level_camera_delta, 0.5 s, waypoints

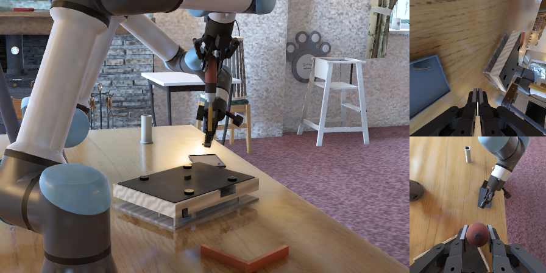R 24 180 1731, -15 88 45, 94 -1 33, 33. L 19 432 1853, -15 63 -76, 8 -76 -65, 2. Camera 525, 0 22 98, 100 -2 0

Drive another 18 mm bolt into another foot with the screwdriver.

R500499500500500500490 L505495487491477534498
